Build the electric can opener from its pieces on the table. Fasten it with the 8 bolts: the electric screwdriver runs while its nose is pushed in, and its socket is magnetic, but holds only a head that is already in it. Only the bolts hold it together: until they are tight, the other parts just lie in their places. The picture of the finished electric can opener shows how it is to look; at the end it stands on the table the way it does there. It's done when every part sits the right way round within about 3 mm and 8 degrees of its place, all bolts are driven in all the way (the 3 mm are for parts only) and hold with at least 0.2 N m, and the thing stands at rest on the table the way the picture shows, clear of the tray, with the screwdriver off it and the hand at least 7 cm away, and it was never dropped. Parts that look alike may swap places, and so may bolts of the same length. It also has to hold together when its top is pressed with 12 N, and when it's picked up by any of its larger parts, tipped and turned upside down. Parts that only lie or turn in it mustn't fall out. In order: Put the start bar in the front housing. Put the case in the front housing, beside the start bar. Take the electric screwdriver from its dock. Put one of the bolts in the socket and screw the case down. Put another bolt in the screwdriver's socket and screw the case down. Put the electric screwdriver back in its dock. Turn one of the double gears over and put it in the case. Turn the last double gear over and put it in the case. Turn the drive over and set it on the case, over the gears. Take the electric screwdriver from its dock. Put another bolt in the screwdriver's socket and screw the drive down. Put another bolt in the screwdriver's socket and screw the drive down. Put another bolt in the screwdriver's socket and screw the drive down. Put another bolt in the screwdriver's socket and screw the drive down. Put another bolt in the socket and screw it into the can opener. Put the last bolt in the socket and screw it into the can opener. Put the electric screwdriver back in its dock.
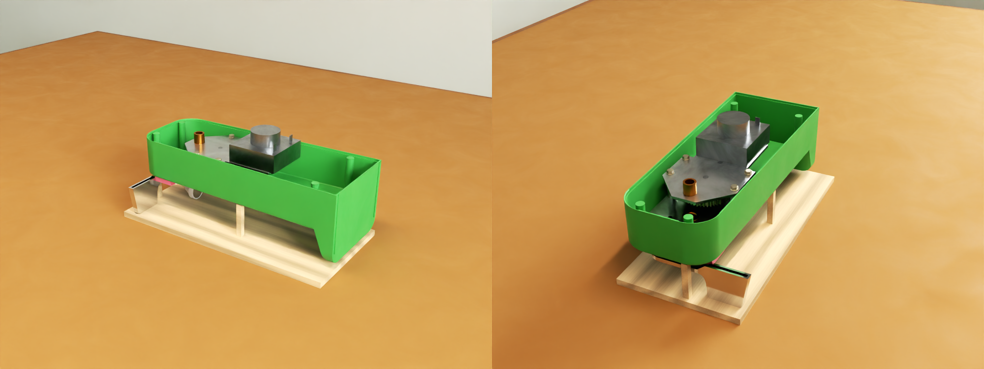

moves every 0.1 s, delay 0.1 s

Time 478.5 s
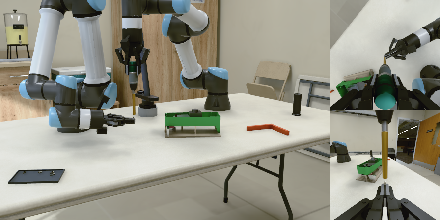C512 R467581600596511527527499404002 L470533601500600500403500525033

L500503500
L500502500
L500502500
L500503500
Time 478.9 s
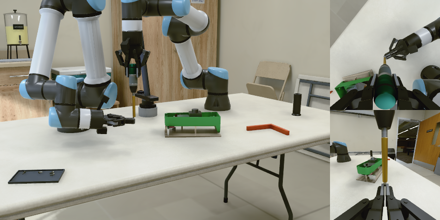C512 R467581600596512527527499404002 L470535601500600500403500525033

L500505500
L501507500
L501507500
L501504500
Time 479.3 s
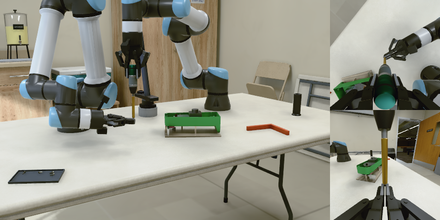C512 R467581600595512527528499404002 L470536601499600500403499525033

L501501500
L501500500
hold
hold
